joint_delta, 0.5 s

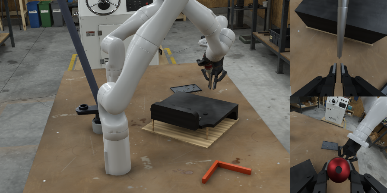R joints 19 36 -7 100 -80 48 -37, 489 122 245, 2 85 -52, 95 15 27, 37. L joints -31 60 -52 83 16 63 98, 536 231 88, -22 -46 -86, -92 39 2, 10. Camera 100 -1606 814, 5 92 -38, 100 -7 -4

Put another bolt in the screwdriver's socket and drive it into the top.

R488386557480706625313490 L513485561506468487369500
